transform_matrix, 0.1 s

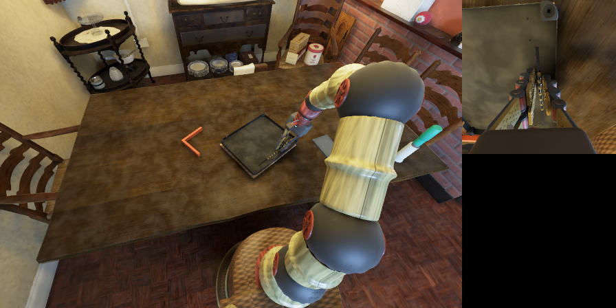R 521 -186 814, 0 28 -96, -90 -42 -13, 12. Base. Camera 47 173 1528, 56 -13 -82, -22 -97 0
matrix: 0.443 -0.896 0.002 0.521 -0.860 -0.424 0.285 -0.186 -0.254 -0.128 -0.959 0.814; gripper: 0.012
base: 0.000 0.000 0.000

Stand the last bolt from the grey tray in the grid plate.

matrix: 0.443 -0.896 0.003 0.521 -0.860 -0.424 0.285 -0.186 -0.254 -0.128 -0.959 0.816
